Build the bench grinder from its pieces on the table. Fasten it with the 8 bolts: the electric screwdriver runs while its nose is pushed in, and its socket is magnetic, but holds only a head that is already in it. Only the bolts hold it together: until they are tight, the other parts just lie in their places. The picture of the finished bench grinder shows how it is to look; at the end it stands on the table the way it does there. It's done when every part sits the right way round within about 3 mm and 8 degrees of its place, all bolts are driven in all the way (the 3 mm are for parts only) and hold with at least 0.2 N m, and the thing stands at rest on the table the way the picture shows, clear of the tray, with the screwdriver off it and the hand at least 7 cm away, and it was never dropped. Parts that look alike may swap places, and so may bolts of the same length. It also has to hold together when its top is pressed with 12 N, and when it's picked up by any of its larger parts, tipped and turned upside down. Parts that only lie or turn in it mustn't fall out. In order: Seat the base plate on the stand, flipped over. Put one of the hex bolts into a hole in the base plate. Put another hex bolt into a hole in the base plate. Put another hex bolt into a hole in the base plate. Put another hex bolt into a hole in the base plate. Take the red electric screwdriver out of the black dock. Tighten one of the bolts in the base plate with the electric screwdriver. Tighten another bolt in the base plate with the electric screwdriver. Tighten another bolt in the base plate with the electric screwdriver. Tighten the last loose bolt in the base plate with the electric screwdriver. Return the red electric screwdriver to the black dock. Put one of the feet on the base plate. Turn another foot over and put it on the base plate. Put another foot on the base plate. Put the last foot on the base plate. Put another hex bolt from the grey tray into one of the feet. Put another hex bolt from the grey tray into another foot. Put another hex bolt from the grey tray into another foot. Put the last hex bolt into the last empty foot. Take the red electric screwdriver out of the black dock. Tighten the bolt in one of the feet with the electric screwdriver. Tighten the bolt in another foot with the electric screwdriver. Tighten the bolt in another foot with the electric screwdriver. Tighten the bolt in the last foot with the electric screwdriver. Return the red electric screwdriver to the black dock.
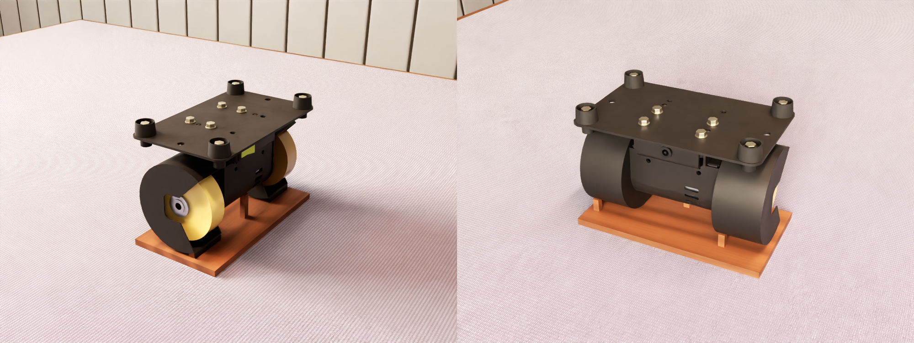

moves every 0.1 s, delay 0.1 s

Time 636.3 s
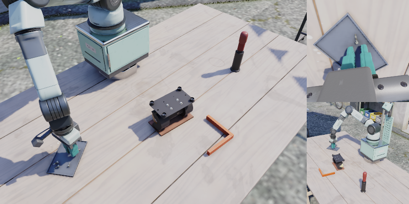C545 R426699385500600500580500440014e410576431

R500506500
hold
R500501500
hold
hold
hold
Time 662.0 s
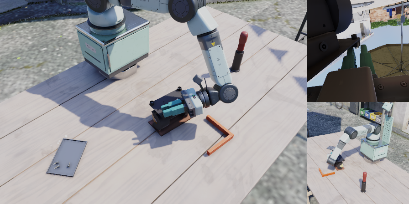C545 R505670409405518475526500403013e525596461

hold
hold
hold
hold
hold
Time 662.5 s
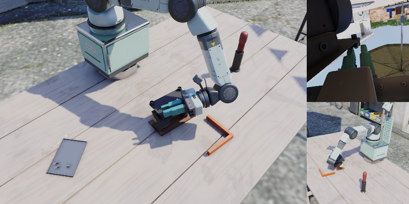C545 R505670409405518475526500403013e525596461

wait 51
R500498500
R500497500499499500500
R500494500
R500493499
R497492498501500498500
R494493496501500496517
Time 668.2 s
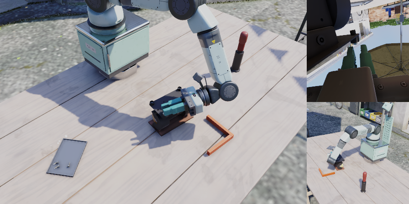C545 R505668409405519474527499404013e525593461

R490494492502500492500
R485498489503500489500
R481501485504500485500
R479505484504500483500
R476505482504500481500
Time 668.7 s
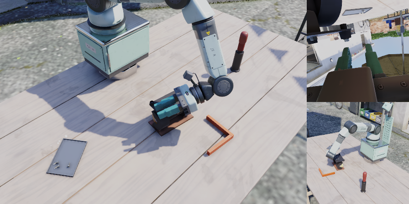C545 R498667403411538475526499404030e517579456

R476506483505500482500
R475506483505499482500
R477506484504498482500
R478506485504496482500
R479506486505493484500
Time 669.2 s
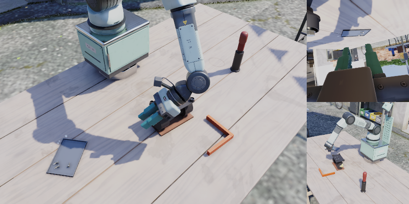C545 R485670394429567478528499404030e501564448

R480506486505491486500
R481505487505489486500
R483505489505488486500
R481505489506487487500
R482505489507487488500
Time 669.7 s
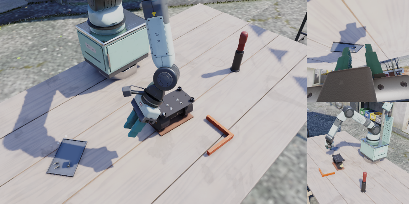C545 R475673387453585475546499411030e484555443

R481505490507487488500
R481505491508487488500
R481506491508487488500
R481506491509487489500
R480507492510487489500
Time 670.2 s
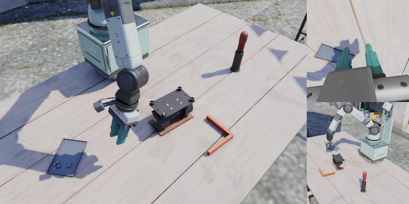C545 R465676381478596480566499425030e458553435

R480506493510487490500
R478506493510487490500
R478506493509486492500
R474507492508485494500
R472508492506484496500
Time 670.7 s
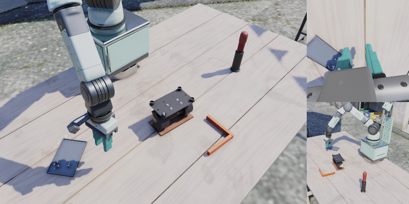C545 R454679377497600495582500443030e429563431

R468510492504483497500
R466511491502482499500
R464511491500481500500
R464511491500481500500
R465510491500482500500
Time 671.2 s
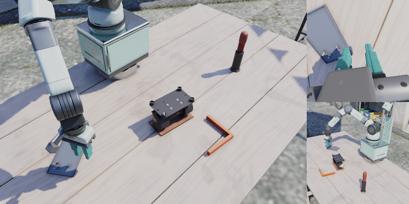C545 R436684372501600500596499472030e414573431

R470509492500484500500
R476508495500487500500
R484506497500492500500
R490503498499495500500
R495501499
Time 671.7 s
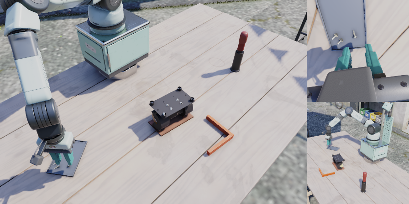C545 R424688369501600500600499495030e407579431

R498501499500499500500
hold
hold
hold
hold
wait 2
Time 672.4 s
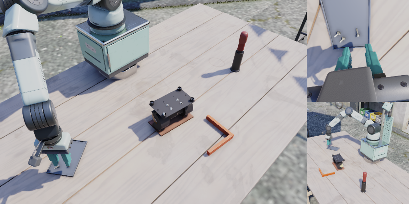C545 R423689369501600500600499497030e407580431

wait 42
R500501500500500500484
R500505500500499501500
R500510500
R501516500
R502520500
R502517500
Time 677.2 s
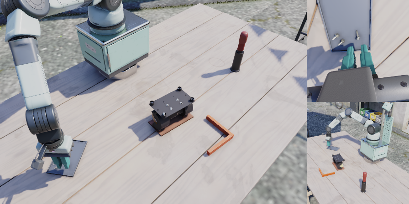C545 R423695369500600500600500497014e408584429

R500511499
R500507500
hold
R500501500
hold
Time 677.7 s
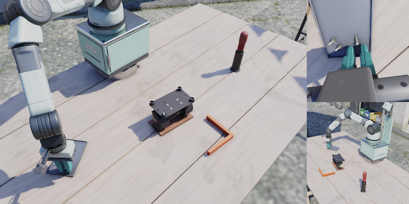C545 R423699369500600500600500497014e408587429

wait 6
R500502500
R500503500
R501504501
R501504501
R500505500
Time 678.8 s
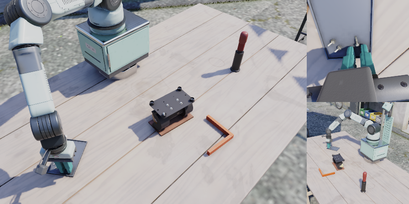C545 R423700369500600500600500497014e408587428

R500504500
hold
hold
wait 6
R500501499
hold
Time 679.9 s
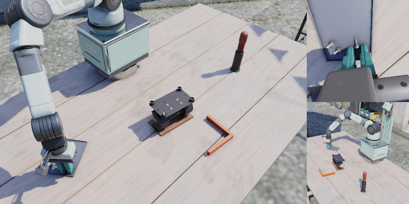C545 R423701369500600500600500497014e408588428

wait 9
R501500500
hold
R500500500500500500486
hold
hold
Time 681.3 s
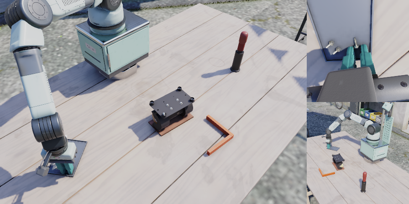C545 R424701369500600500600500497007e409589428

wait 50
R500499500
R500497500
R500495500
R501493500
R504490501500502500500
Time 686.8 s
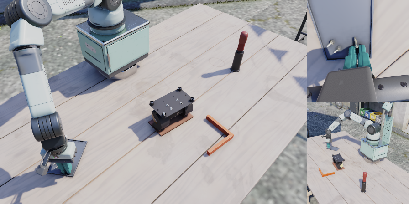C545 R423700369500600500600500497007e408587428

R508486503500504500500
R515483506500507500500
R523481509500510500500e509478503
R532478512500514500500
R538477515501517500500
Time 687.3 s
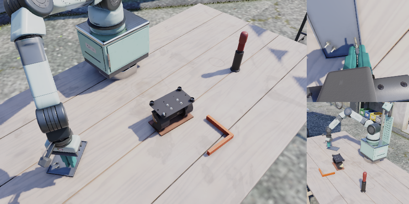C545 R432691372500600499599500485007e413576430

R540478518501518500500
R543478521500519500500
R540480522500519500500
R541481523500520500500
R540484525501520500500
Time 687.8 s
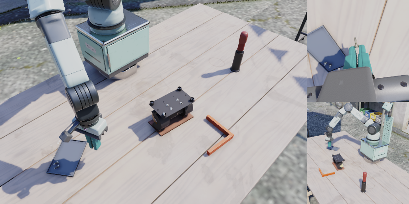C545 R453680383500600499588500452007e429560433

R539485526501519500500
R538487526499518501500
R537488526497516502500
R534489526496512505500
R530489523494509508500
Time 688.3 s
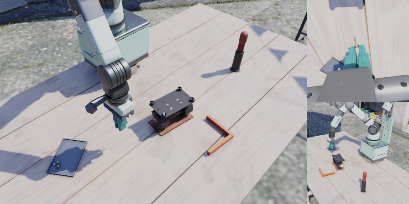C545 R473672397497600497568500426007e449547439

R528490521491505511500
R527490520489502514500
R526491520488501516500
R525491520488500516500
R524493519488500516500
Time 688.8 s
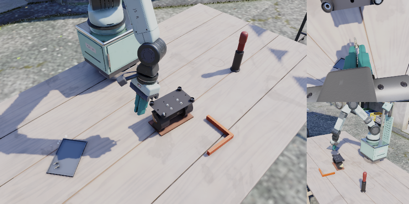C545 R488667408474594479563500422007e481541455

R524493519488500516500e546507526
R524494520488500515500
R524495522488500516500
R523496522488500516500
R524497522488500516500
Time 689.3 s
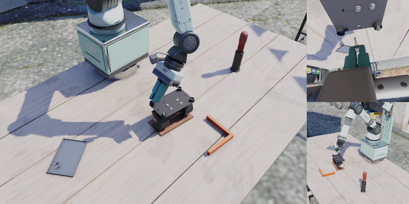C545 R500664420450577460563500422007e504547468

R522498522488500515500
R522499523488500516500
R522500524488500516500
R522501523488500515500
R521502524488500515500
